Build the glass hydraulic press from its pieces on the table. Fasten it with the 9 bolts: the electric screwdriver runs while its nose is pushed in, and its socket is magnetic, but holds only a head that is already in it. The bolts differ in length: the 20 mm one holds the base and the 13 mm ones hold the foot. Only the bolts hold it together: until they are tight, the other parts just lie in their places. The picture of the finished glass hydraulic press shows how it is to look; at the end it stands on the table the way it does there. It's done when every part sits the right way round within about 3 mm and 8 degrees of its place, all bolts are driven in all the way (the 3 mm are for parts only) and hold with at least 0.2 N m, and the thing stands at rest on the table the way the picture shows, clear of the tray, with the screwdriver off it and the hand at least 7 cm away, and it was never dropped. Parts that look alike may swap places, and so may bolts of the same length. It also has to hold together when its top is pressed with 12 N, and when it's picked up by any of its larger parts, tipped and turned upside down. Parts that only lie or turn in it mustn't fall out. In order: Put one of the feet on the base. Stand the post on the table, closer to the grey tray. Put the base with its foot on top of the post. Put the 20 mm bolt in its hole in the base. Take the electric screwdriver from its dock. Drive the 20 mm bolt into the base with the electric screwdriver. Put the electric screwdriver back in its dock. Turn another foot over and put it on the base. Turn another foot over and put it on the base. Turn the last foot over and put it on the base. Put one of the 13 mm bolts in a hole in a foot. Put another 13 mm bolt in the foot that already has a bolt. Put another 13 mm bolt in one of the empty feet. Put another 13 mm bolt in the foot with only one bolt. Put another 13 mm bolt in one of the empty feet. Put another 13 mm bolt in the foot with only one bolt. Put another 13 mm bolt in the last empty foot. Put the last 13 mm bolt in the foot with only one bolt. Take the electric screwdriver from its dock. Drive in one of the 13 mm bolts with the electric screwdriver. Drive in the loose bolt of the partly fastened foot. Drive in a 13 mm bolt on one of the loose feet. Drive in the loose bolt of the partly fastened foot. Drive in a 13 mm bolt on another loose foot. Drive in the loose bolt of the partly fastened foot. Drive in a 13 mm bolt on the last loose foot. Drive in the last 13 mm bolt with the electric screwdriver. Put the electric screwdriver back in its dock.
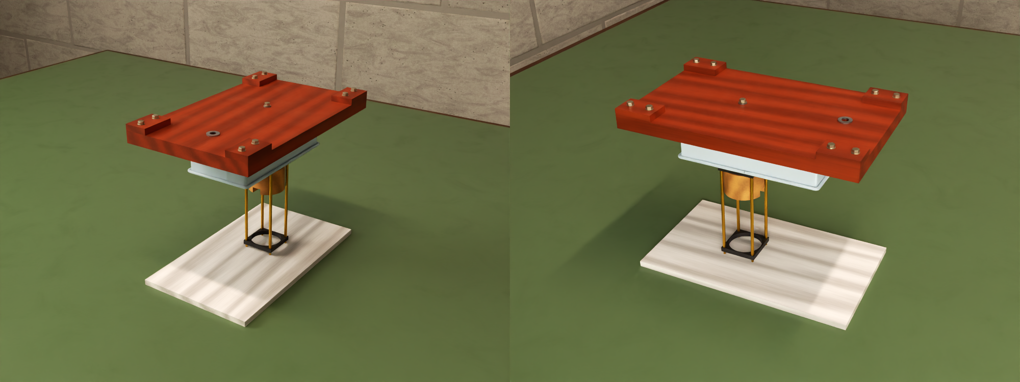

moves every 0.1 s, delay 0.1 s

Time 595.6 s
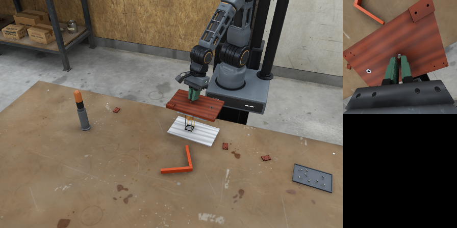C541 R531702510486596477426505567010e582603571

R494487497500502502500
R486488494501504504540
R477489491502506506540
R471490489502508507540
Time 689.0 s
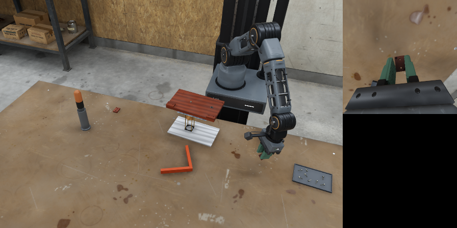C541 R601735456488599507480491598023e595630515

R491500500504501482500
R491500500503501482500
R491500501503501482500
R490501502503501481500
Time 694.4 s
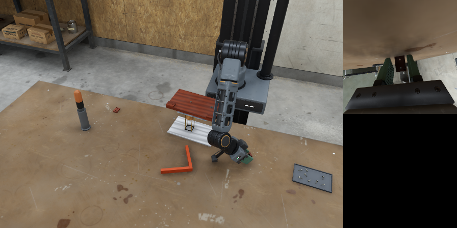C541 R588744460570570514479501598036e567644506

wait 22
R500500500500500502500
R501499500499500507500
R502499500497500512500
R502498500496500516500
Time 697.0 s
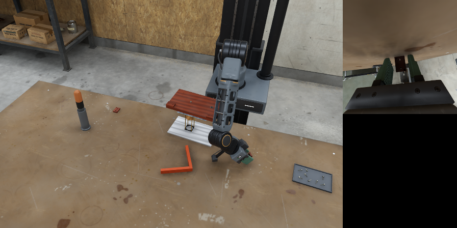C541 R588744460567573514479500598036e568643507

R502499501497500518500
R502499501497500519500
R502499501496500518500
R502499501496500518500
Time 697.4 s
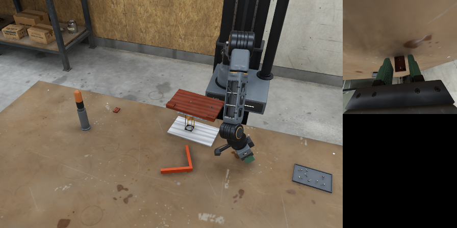C541 R589743460547588510479500598036e574635511

R503499501496500519500
R503499500496500519500
R502499500496500518500
R502499500496500518500
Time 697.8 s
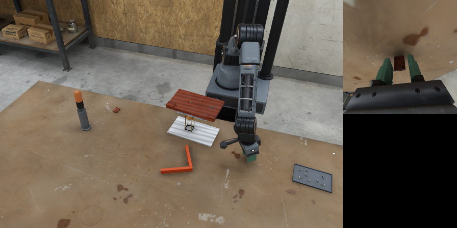C541 R590743461521598504479500598036e582630514

R502500501497500518500
R502500501497501519500
R502500500496501519500
R503500500496500519500
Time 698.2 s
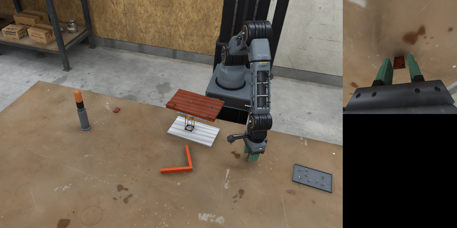C541 R591743461494600499480500598036e589628516

R502500501496500519500
R502501500496500519500
R502500500496500518500
R502500500496500518500
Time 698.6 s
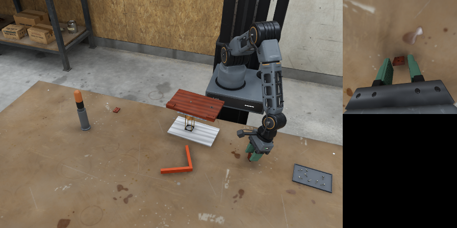C541 R592743461467594494480500598036e597630516

R502501501496500519500
R502501500496501519500
R502501500497501516500
R502500500497500513500
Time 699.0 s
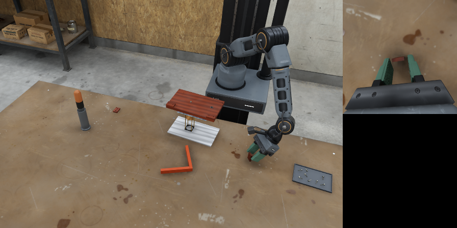C541 R593743461443582489480500598036e605634514

R501500501498500508500
R500500500499500504500
hold
R500500500
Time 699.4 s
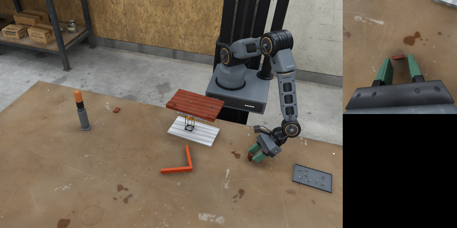C541 R593743461433573487481500598036e608637513

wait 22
R500500500500500500464
hold
hold
hold
hold
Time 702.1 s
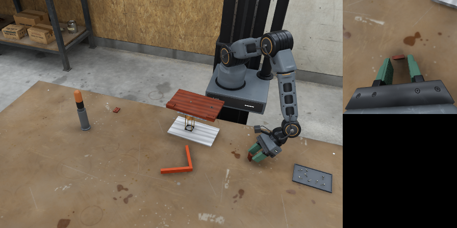C541 R594743461433573487481500598031e609638513

hold
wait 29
R500499500
R500497500
R500493500
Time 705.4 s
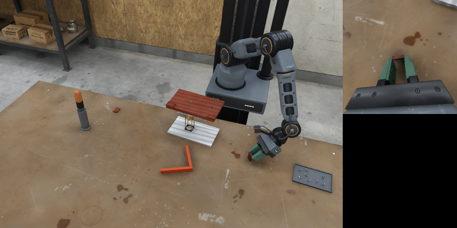C541 R594743461433573487481500598023e609637513

R500489500
R499486501500501499500
R497484503501502496500
R494481506501503492500
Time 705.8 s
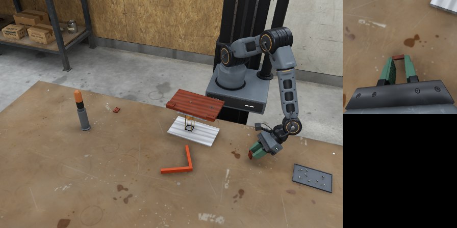C541 R594739461433573487481500598023e608635515

R491479508501504489500
R490478510502505487500
R489478511502506486500
R489477513501506485500
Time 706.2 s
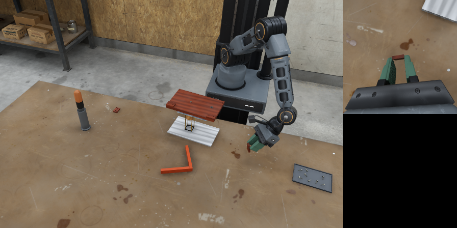C541 R590730464444583492486501599023e601625521

R488476514501506484500
R487475515501507483500
R486476516500507483500
R486477517499507483500
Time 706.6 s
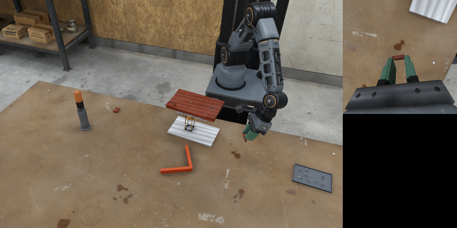C541 R585720470465594497496502600023e592615532

R487478518499508483500
R487478519499508482500
R486479519499507482500
R486480519499507483500
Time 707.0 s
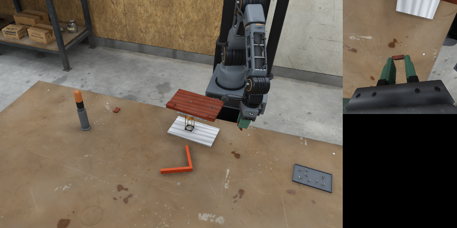C541 R580711478490599497508503600023e584608546

R487482519498508483500
R487483519497508483500
R486483520497507483500
R487484519497507483500
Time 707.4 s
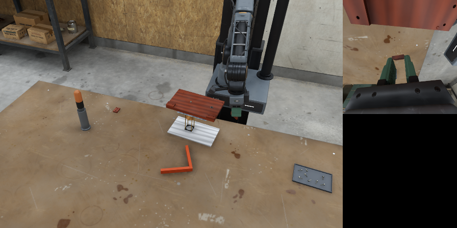C541 R574703486515599493520504598023e581605558

R488486519497507483500
R487488520497507483500
R487489520496506483500
R488491519496506484500
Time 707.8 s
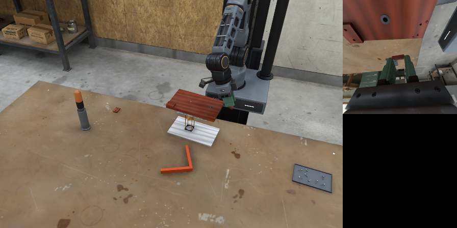C541 R568696495538591486531502595023e580604565

R489493518496506485500
R490495517496506486500
R490497516495505487500
R492500514496504488500
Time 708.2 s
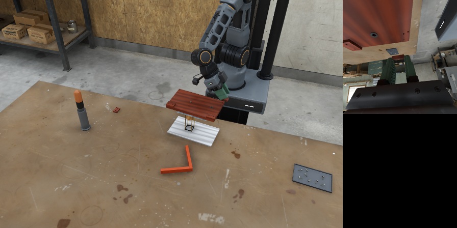C541 R563693503556579475539501592023e579603568

R494504511497503490500
R496508507498502494500
R498512504499501497500
R500513501
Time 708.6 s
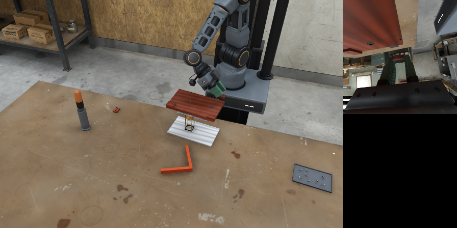C541 R560694507565569468544500590023e576604566

R500511500
R500507500
R500503500
hold
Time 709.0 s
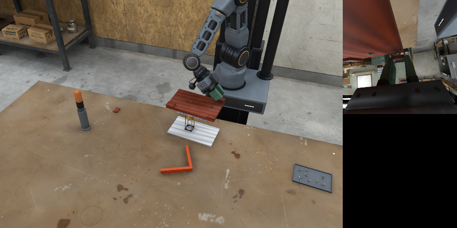C541 R560698508566568468544500590023e573605563

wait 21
R500501500
R499503500
R499505500
R499505500
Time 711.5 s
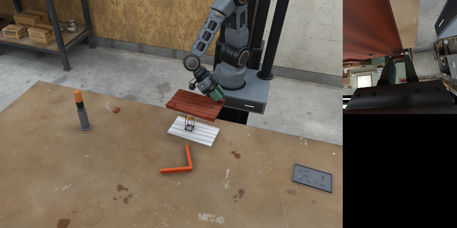C541 R560700508566568468544500590023e572605563

R500505500
hold
hold
R500500500
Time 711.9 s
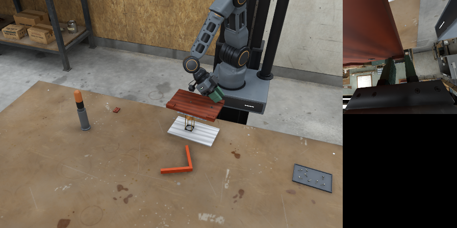C541 R560701508566568468544500590023e571605562

hold
R500500500500500500514
R500500500500500500511
hold
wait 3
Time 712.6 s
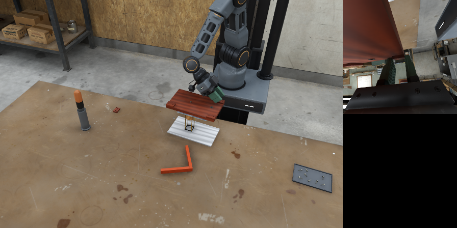C541 R560701508566568468544500590029e571605562

hold
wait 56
R500497500
R500494500
R500489500
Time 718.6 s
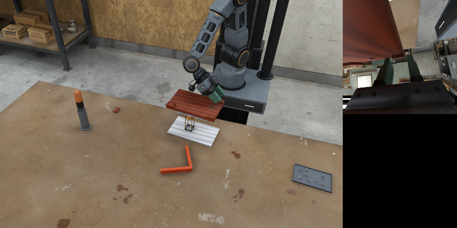C541 R560701508566568468544500590034e571605562

R498486500
R491486502500503500500
R482489504500506500504
R472491506500508500500
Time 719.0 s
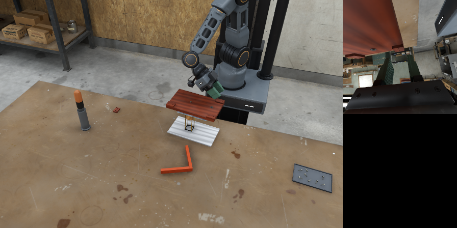C541 R558695508564569466547500588034e574604565

R465493507501510500500
R460495508501512500500
R456496509500514500500
R452499510500515500500
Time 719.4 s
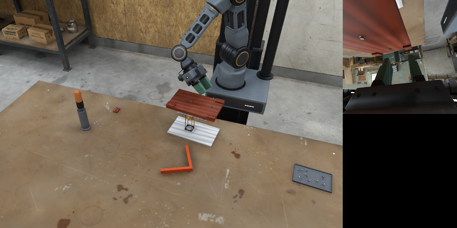C541 R542692512559569457560499580038e571605566

R449502512500516500500
R448504513500516501500
R447505514501517501500
R446507514501518500503
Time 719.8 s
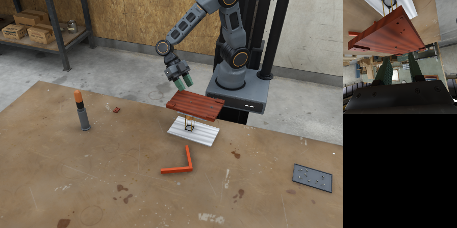C541 R521693517547569444577499564038e562607566

R446510514500518500500
R447514514500518501500
R448517514500518501500
R449519513500518500494
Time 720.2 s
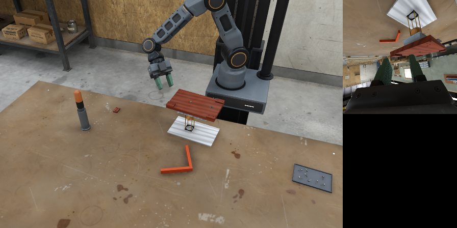C541 R498697523531569434591499542041e550611567

R449521514500518500500
R450524515500518501500
R451525515499518501505
R452526514499518501500
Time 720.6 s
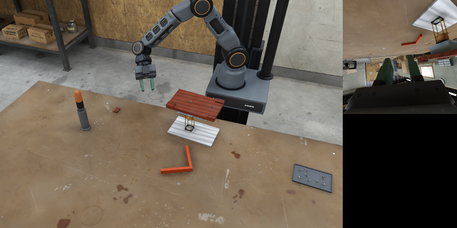C541 R477707530514568428598499518035e538618570

R453528514500517501500
R455529514500517501500
R456529514500517500500
R459529513500516500500
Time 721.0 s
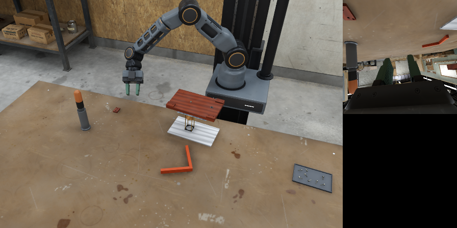C541 R457718536495568427600499493035e526629573

R463529512500515501500
R467528511499513501500
R470526510499512501500
R476524508500510501500
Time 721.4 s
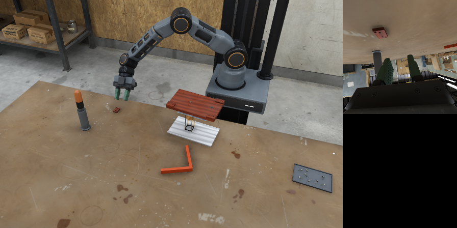C541 R442730541481567428596499473035e517640575

R482522506500508501500
R490520503
R497517501
R500513499
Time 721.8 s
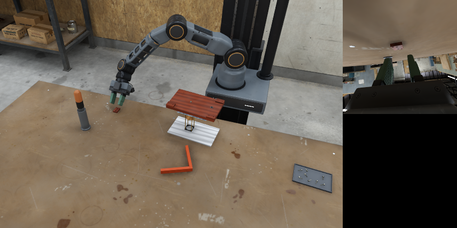C541 R435739544474567430594500465035e513649576

R500509499
hold
R500502500500501500500
hold
